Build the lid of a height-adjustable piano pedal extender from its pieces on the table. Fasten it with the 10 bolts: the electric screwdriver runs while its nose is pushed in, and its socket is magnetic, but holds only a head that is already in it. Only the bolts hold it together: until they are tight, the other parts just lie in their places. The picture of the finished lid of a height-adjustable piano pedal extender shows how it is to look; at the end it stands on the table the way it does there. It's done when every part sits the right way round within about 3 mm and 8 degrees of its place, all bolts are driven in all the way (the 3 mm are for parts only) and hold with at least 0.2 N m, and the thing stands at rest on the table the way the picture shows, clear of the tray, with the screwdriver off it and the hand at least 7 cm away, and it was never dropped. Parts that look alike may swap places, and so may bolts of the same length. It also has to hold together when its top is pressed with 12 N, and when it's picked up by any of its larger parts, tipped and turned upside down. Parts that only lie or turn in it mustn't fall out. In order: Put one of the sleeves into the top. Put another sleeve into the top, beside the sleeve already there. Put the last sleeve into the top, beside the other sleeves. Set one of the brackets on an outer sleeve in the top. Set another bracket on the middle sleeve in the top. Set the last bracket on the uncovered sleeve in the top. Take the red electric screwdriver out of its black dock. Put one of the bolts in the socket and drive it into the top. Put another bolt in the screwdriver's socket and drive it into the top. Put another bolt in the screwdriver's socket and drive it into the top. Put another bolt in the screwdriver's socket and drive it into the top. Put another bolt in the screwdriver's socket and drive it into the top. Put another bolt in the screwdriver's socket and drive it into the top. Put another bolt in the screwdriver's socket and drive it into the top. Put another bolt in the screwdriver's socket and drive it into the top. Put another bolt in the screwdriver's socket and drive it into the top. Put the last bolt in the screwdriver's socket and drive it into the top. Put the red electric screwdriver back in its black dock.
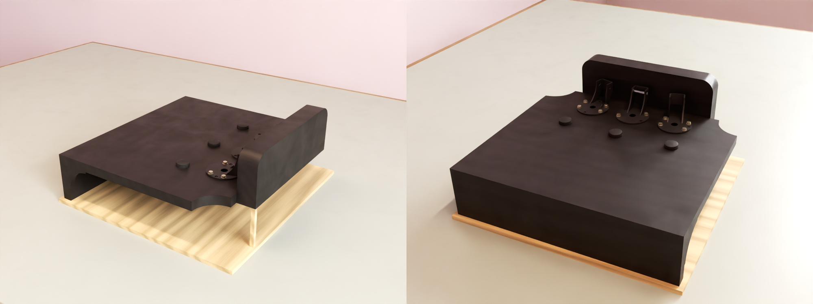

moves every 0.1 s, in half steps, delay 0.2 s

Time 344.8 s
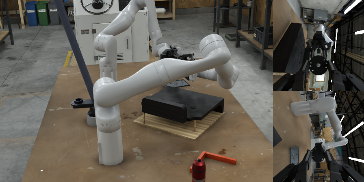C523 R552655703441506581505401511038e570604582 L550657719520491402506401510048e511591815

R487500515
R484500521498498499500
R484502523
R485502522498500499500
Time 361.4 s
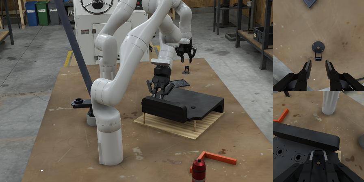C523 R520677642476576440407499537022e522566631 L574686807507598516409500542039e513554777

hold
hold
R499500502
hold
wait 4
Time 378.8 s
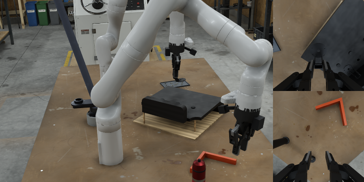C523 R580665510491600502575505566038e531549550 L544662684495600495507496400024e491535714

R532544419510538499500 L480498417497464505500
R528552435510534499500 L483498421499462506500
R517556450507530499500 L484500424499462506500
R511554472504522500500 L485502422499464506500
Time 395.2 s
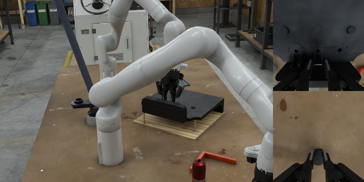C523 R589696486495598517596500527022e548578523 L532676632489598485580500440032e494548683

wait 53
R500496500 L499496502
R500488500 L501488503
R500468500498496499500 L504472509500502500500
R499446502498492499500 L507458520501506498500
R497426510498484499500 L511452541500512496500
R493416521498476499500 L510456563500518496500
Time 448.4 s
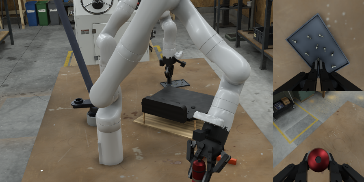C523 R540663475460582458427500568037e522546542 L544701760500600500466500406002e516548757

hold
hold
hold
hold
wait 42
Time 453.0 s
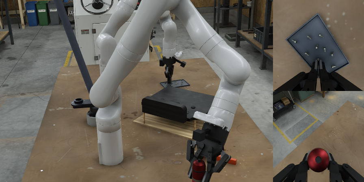C523 R540663475460582458427500568037e522546542 L544701760500600500466500406002e516548757

hold
hold
hold
hold
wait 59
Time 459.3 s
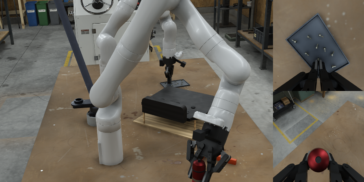C523 R540663475460582458427500568037e522546542 L544701760500600500466500406002e516548757

R500494500 L500500500
R500486500 L500496500
R500464500 L501484498497504501500
R503442499 L504470498495510501500
R503420499 L507466492489516503500
R502406501 L511468485484522504500
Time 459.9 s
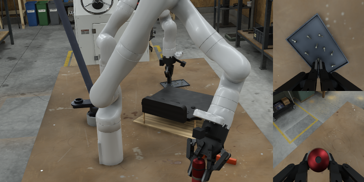C523 R539660475460582458427500568037e521545543 L544700760500600499465499406002e514547758

R503402506501502498500 L521476480481526505500
R506406517504506498500 L528484475479530504500
R506418538505512499500 L529492473477530503500
R510434563510518494500 L529494473476530502500
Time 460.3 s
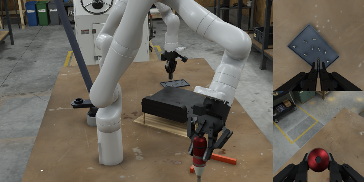C523 R540642476461582459427500569037e512540547 L547693757497599490451490413002e509546765

R509450581510524494500 L529500473476530502500
R508466595511526493500 L529504473477530501500
R509480609513528494500 L528506472476528498500
R507486612515528495500 L529506470476528498500
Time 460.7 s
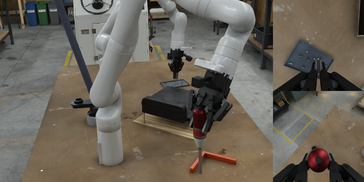C523 R541627487460586469436498577037e508537550 L553691752491597476433476429002e512552775

R509492613515528497500 L529508470476528498500
R513492611514530496500 L529510470474528497500
R514494612514530496500 L529510473473526494500
R514494612515530497500 L530510471474526492500
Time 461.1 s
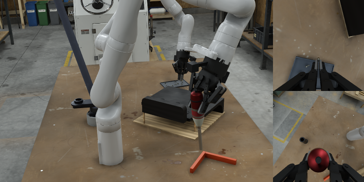C523 R543623511459590485453493588037e506536555 L559692745486591462420467450002e517562785

R514496612516528500500 L531510469474526492500
R515498610516528500500 L529512470474526492500
R511500610515530502500 L529510470474524492500
R509500609515530502500 L529508468474524490500
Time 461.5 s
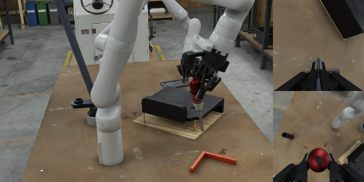C523 R547622534460592503472485595037e506535558 L565694739481584449411464474002e523575794

R509498609515530502500 L529504466472524489500
R512496608515530502500 L526504466472522489500
R516500608516528504500 L524504465473522487500
R517504607516528504500 L523504467473520487500
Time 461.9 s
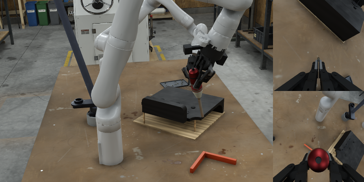C523 R549622557462590520492475597037e505535561 L571696733476574438405468498002e529590800

R516504606515528506500 L522500466473520487500
R512500604515528506500 L521496468471518486500
R511502605517528507500 L518490464472518484500
R511506610517528507500 L513486468472516484500
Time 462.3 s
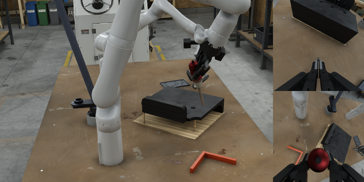C523 R552622580465586537512465593037e505535563 L576696726472563428404479518002e534605802

R512508613517528507500 L510478471476514486500
R512508613517528510500 L506480481481510489500
R511508610517528510500 L503480483488506493500
R511508610516526512500 L500486488493504496500
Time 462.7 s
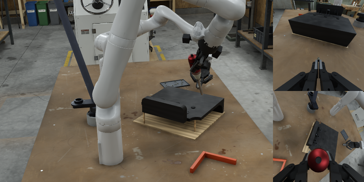C523 R555623603469579552532457584037e506534566 L579693719469551420406494533002e537616803

R512506608516526512500 L498490492
R512506608518526513500 L498496496
R510506607518526513500
R511508605518524513500
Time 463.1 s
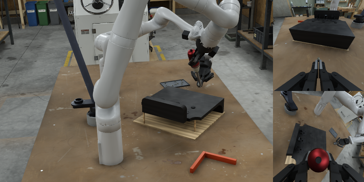C523 R558625626474570567550451571037e507535569 L580690716468548418407500536002e538618802

R512510604519524515500
R511514603519524515500
R510516604519522515500
R511518605519522515500
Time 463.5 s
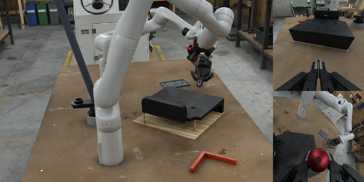C523 R560626649480558579566448555037e511537573 L579690716468548418407500536002e537617803

R513524597516520516500
R514528584515518513500
R514528563512514511500
R511528545508510509500
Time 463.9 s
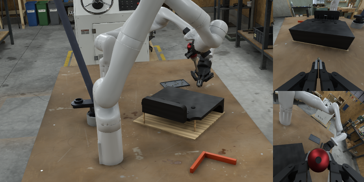C523 R563630671486545588578450538037e519541578 L579690716468548418407500536002e537617803

R508522530506506506500
R504516516
R503510506
R502506504
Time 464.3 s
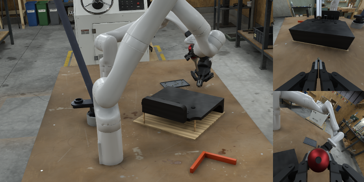C523 R565635681490538592583453529037e527546582 L579690716468548418407500536002e537617803

hold
R500502500
hold
hold
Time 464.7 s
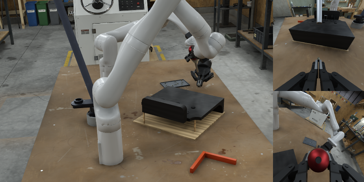C523 R566637683490538592584453528037e529547583 L579690716468548418407500536002e537617803

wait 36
L498498499
R499494497 L498494499
R499492497500502500500 L500490500503500499500
R503494502495504504500 L502490504508500498500
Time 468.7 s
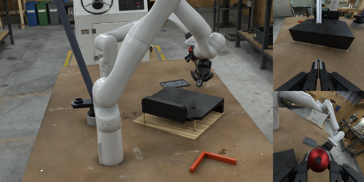C523 R566637682490538592584453528037e529547583 L579690716468548418407500536002e537617803

R506500513491504508500 L501496505515500495500
R511510525485506510500 L503506506520500493500
R515522534484508512500 L503510506521500491500
R518534538485510510500 L502508501518500492500
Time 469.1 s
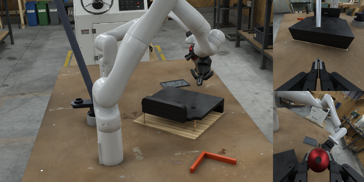C523 R567637684491542590586458528037e527546583 L579688717470554422407500536002e537612802

R517540535488508509500 L501504498516500493500
R508534526492506507500 L500498496509500496500
R504524514 L499494497505500499500
R504514505498502499500 L498494499
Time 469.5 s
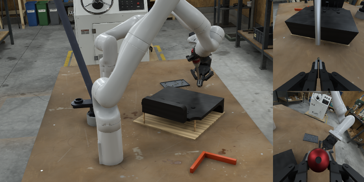C523 R570644692492551586591469527037e528549591 L580690717473565429407500536002e536603799

R501508503
R501502503500500500500
hold
hold
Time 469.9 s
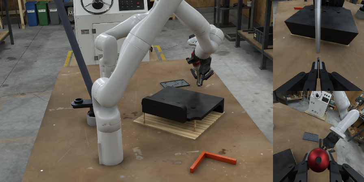C523 R571647693493552585591469527037e530550593 L580689716473566430407500536002e536601798

hold
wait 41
L499498497
L500494496
L500492496
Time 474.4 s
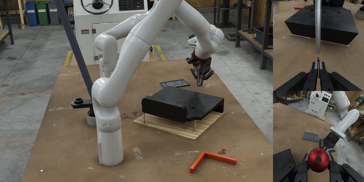C523 R571648693493552585591469527037e530551593 L580689716473566430407500536002e536601798

L499492497
L499494497
L499494497
L499492497
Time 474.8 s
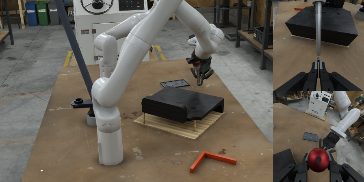C523 R571648693493552585591469527037e530551593 L580687716473566430407500536002e536600798

L499492497
hold
L499496497
L499496497
